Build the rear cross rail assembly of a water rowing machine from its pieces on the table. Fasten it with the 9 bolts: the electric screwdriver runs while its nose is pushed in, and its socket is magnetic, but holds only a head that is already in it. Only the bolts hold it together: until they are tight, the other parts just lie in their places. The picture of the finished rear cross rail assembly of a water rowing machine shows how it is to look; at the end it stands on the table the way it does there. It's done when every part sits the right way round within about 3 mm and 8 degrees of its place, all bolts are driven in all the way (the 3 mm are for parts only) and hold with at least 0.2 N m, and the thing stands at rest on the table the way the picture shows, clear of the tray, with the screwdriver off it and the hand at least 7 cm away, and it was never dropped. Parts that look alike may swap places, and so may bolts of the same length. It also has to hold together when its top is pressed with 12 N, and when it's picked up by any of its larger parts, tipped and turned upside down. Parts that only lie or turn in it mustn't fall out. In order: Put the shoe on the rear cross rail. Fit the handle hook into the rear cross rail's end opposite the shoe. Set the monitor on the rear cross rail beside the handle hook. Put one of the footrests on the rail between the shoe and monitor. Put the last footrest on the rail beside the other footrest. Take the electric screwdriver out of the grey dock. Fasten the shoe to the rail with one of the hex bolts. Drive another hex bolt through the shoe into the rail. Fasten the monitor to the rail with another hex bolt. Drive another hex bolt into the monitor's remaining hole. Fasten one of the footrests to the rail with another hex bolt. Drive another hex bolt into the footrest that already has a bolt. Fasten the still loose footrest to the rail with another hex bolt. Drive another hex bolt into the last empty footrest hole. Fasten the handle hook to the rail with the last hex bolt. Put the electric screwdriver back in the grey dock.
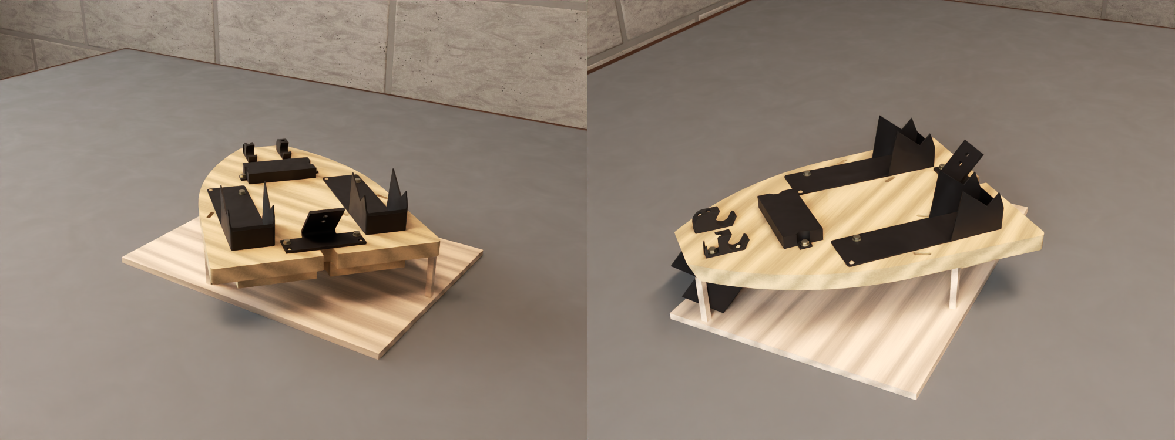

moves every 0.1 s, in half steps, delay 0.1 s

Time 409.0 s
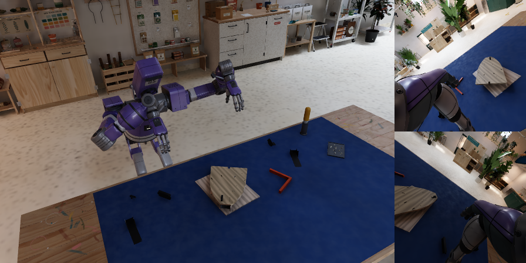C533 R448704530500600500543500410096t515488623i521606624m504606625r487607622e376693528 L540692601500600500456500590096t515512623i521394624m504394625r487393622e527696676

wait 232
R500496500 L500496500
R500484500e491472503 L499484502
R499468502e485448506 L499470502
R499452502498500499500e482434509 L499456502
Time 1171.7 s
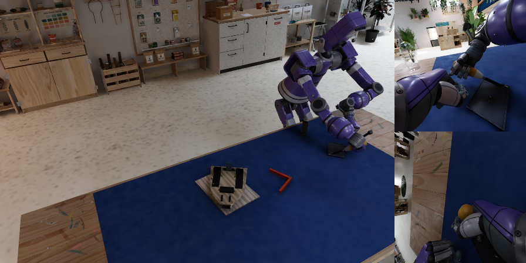C533 R732761601522516596546585475000t536563603i520536570m505534569r491532563e675713623 L725766617465589470453510587000t535435602i521458564m505460564r490462558e794724694

R489500496
R489498496
R490498499
R491500501
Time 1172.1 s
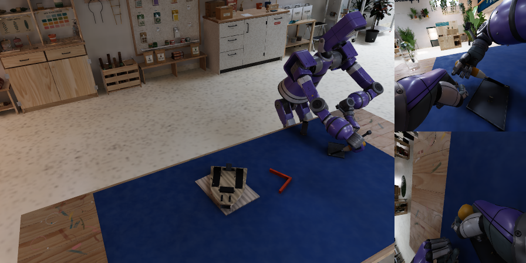C533 R730761600522516596546585475000t536563603i520536570m505534569r491532563e674713623 L725766617465589471453510587000t535435602i521458564m505460564r490462558e794724694

R494502500
R494502500499500497500
R494502498
R495502496499502497500
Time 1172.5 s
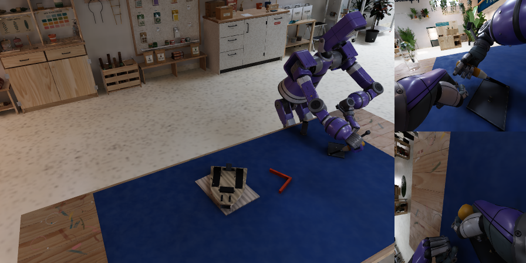C533 R728761601522516596547585475000t536563603i520536570m506534569r491532563e672714623 L725766617465589470453510587000t535435602i521458564m505460564r490462558e794724694

R497506495492506499500
R497510495481510500500
R499512496473512500500
R500512494468516500500
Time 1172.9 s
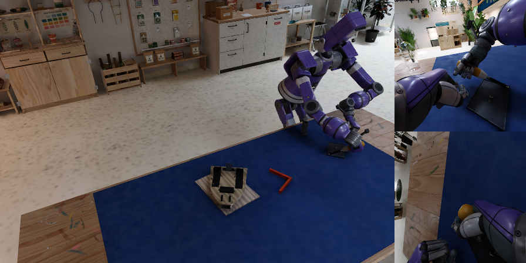C533 R729762600526525593544583466000t536563603i520536570m506534569r491532563e666717624 L725766617465589470453510587000t535435602i521458564m505460564r490462558e794724694

R501514492466518501500e429524517
R501514492464518501500
R499514491464518501500i500508487
R499512489465518499500
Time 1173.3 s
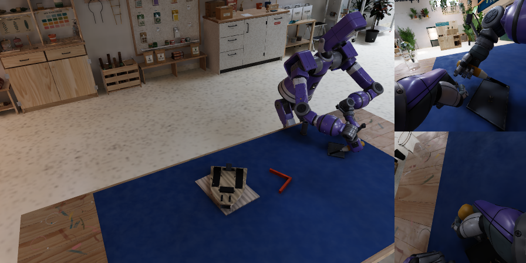C533 R730765598536546581536573442000t536563603i520536570m506534569r491532563e653722628 L725766617465589470453510587000t535435602i521458564m505460564r490462558e794724694

R500512487466516500500
R500512487464516501500
R500510487464518501500
R500510487464518501500
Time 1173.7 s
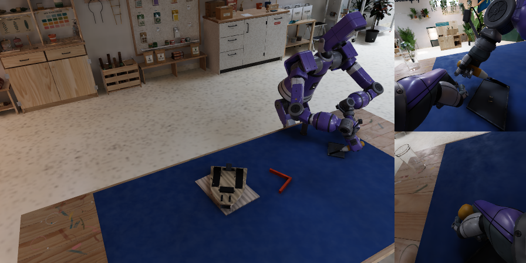C533 R731768596544565562526557422000t536563603i519536570m506534569r491532563e644724631 L725766617465589470453510587000t535435602i521458564m505460564r490462558e794724694

R500510487464516501500
R501510485464516501500
R499508485464516501500r500510490
R497506484464516501500i501508486
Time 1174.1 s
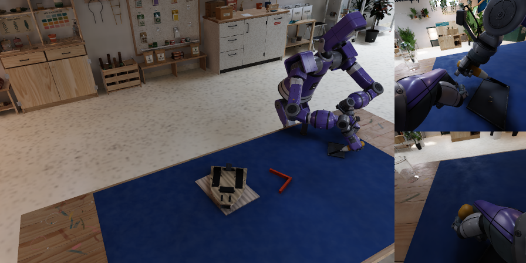C533 R732770592549578538515536408000t536563603i519536570m506534569r491532563e639727634 L725766617465589470453510587000t535435602i521458564m505460564r490462558e794724694

R497506484464516501500e487514521
R497506484464516501500
R497506484464516501500
R497504484466516500500
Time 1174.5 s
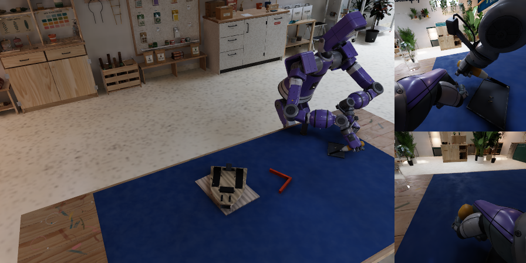C533 R733772589551586512502512401000t536563603i520536570m506534569r491532563e638730638 L725766617465589470453510587000t535435602i521458564m505460564r490462558e794724694

R497500489473512500500
R498498493481508500500
R501496496490504499500
R503492499r499510491
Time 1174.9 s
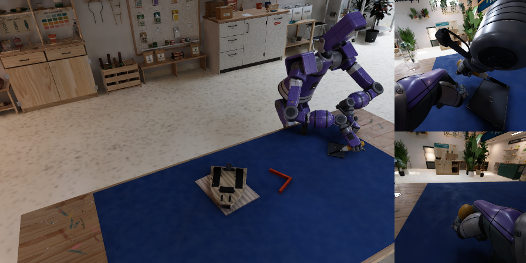C533 R733772586550587493493496400000t536563603i520536570m506534569r491532563e640735643 L725766617465589471453510587000t535435602i521458564m505460564r490462558e794724694

R508486501
R514480502
R516476501r499509490
R516478501500498500500
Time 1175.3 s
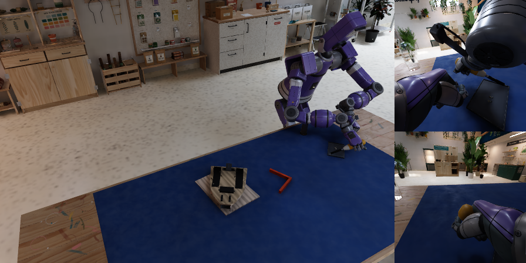C533 R735768586551586493493495400000t536563603i519536570m505535570r491532564e641735642 L725766617465589470453510587000t535435602i521458564m505460564r490462558e794724694

R510484501
hold
hold
Ri502508486m500510491
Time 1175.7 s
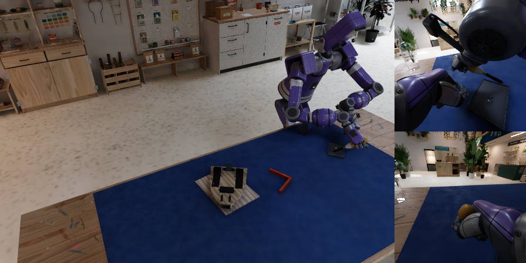C533 R736767587551586493494495400000t536563603i519536570m505535570r491532564e642735642 L724766617465589470453510587000t535435602i521458564m505460564r490462558e794724694

R500498500
Rr499509489
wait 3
R500498500501500503500
hold
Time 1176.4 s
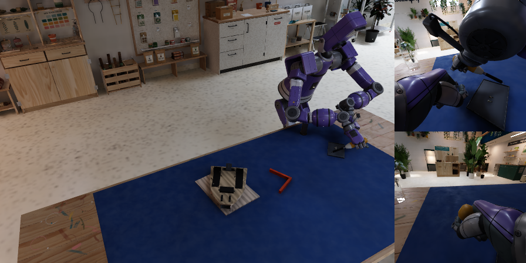C533 R736767586551586493494495400000t536563603i520536570m505534569r491532564e642735642 L725766617465589471453510587000t535435602i521458564m505460564r490462558e794724694

hold
hold
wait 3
Rr500509489
hold
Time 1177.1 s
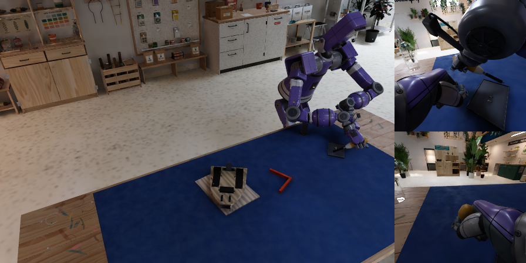C533 R736767586551586493494496400000t536563603i520536570m505534569r491532564e643735642 L725766617465589471453510587000t535435602i521458564m505460564r490462558e794724694

hold
Ri501508487
hold
hold
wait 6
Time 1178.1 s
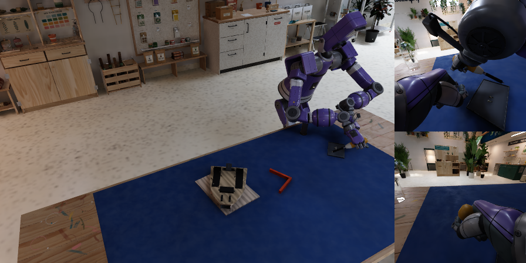C533 R736767586551586493494496400000t536563603i520536570m505534569r491532563e643735642 L725766617465589471453510587000t535435602i521458564m505460564r490462558e794724694

Rr499509490
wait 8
Rm500511492
hold
hold
hold
hold
hold
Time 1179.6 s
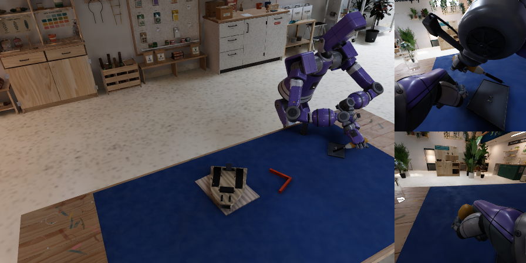C533 R736767586551586493494496400000t536563603i520536570m506535570r491532564e643735642 L725766617465589471453510587000t535435602i521458564m505460564r490462558e794724694

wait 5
Rm500510491
hold
hold
hold
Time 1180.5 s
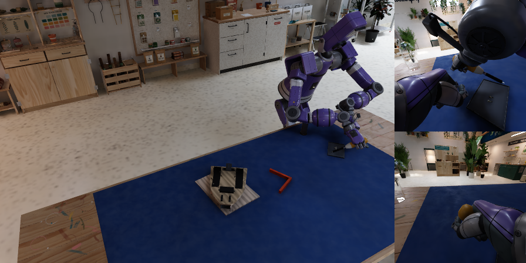C533 R736767586551586493494496400000t536563603i520536570m506534569r491532564e643735642 L725766617465589471453510587000t535435602i521458564m505460564r490462558e794724694

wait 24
Rr500509489
hold
hold
Rr499509489
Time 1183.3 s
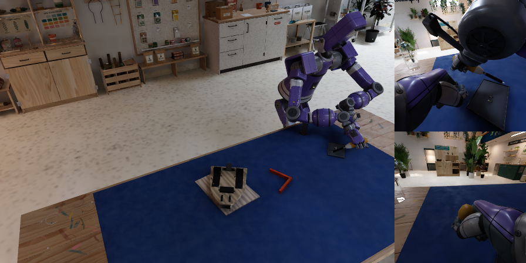C533 R736767586551586493494496400000t536563603i520536570m506534569r491532563e643735642 L725766617465589471453510587000t535435602i521458564m505460564r490462558e794724694

hold
hold
hold
Rm500511492
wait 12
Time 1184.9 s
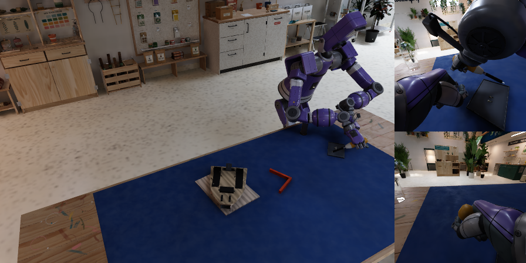C533 R736767586551586493494496400000t536563603i520536570m506535569r491532563e643735642 L725766617465589471453510587000t535435602i521458564m505460564r490462558e794724694

Rm499510491
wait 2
Rr499509490
hold
R498494499 L496496499
R494484498502502501500m500510492 L485486493500504500500
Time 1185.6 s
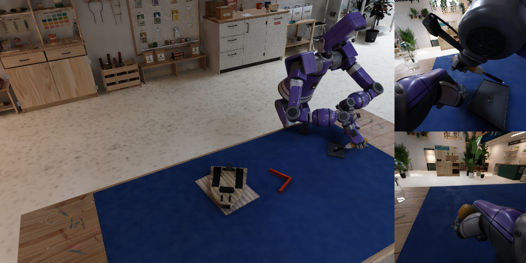C533 R736767586551586493494496400000t536563603i520536570m505534569r491532564e643735642 L725766617465589471453510587000t535435602i521458564m505460564r490462558e794724694

R486474491508502501500e489484484 L471474486497508501500
R471470480518504497500 L459460478496512501500
R452466467527504494500 L449450471495514503500
R433458459535502488500 L442442466495516503500e473472453
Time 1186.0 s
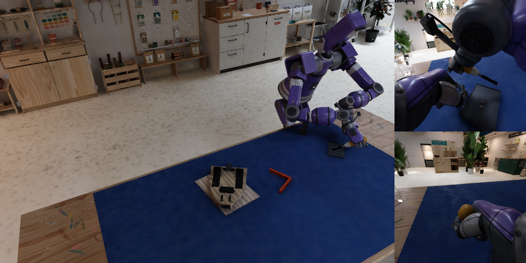C533 R732762584552585500492505400000t536563603i520536570m505534569r491532564e641732639 L718760613463588471458512590000t535435602i521458564m505460564r490462558e791723690

R423450458540500481500r500509489 L438444465495518503500
R422434462538496473500 L435440462495518503500
R427428472532494466500m501510491 L434442464495518503500e463470452
R428418474523492461500 L432438463495518503500
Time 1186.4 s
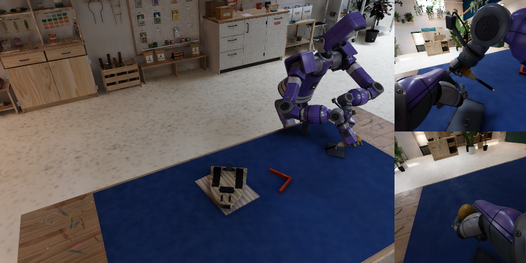C533 R718750577565573522496532405000t536563603i520536570m505534569r491532564e630723636 L705748606457586473469514594000t535435602i521458564m505460564r490462558e785717680

R431420479516490459500 L436442464495516503500
R428420483508492456500 L442444466495516503500e462466462
R425426486502492456500 L454456474495512503500
R419424490495494456500 L466466482496510501500
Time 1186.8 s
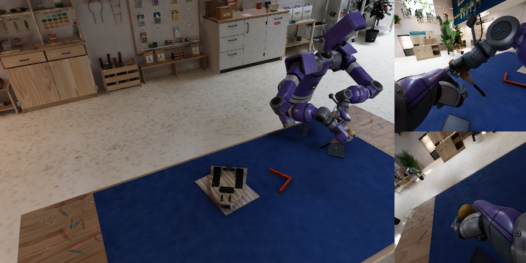C533 R704733573582548532512540409000t536563603i520536570m506534569r491532563e618716639 L692736598453585476480517597000t535435602i521458564m505460564r490462558e777710671

R419430497491494457500 L480480491
R416434500487496458500 L491490495
R415442502482498458500m499511492 L499498497499500502500
R411446502480500458500 L500500500
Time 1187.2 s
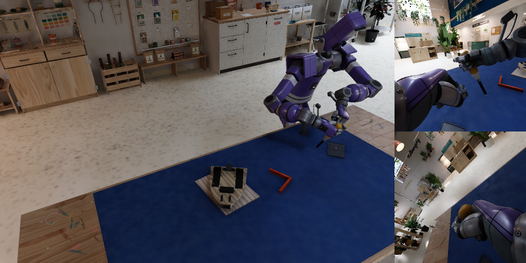C533 R687718572592523532526526407000t536563603i520536570m506534569r491532563e610717647 L688732596452585476483518597000t535435602i521458564m505460564r490462558e773707668

R412456505477500461500
R416462506478502465500
R432472507480502470500
R454482506486500479500
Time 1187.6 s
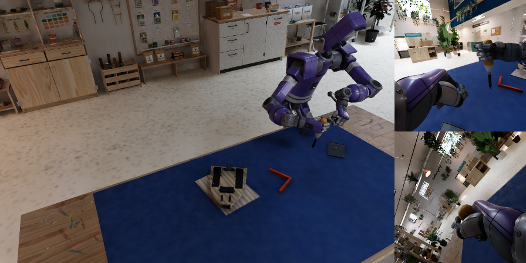C533 R669708572596502528528503404000t536563603i520535570m505534569r491532564e611724654 L688732596452584476484518597000t535435602i521458564m505460564r490462558e773708668

R475492505493500489500
R491496503
R499500502498498499500
hold
